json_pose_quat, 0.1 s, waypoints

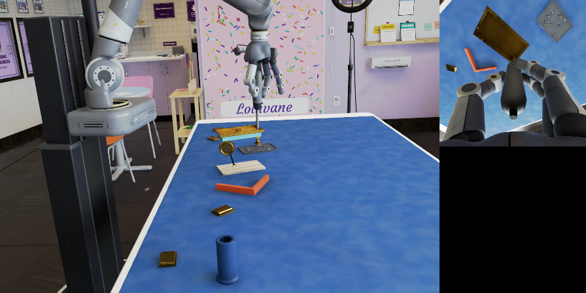R 540 172 277, -3 1 -100, 41 91 -1, 22, tips 0 -22 174, 30 12 177, 0 23 176, -30 95 176. Base. Camera 780 -1210 504, -26 92 -28, 96 26 -6
{"arm": {"position": [0.540, 0.172, 0.277], "rotation": [0.017, -0.211, -0.977, -0.001], "gripper": 0.022, "thumb": [0.000, -0.022, 0.174], "index": [0.030, 0.012, 0.177], "middle": [0.000, 0.023, 0.176], "ring": [-0.030, 0.095, 0.176]}, "base": [0.000, 0.000, 0.000]}

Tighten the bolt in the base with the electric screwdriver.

{"arm": {"position": [0.539, 0.171, 0.273], "rotation": [0.017, -0.211, -0.977, 0.000], "gripper": 0.008, "thumb": [0.000, -0.005, 0.168], "index": [0.030, -0.002, 0.171], "middle": [0.000, 0.007, 0.171]}}
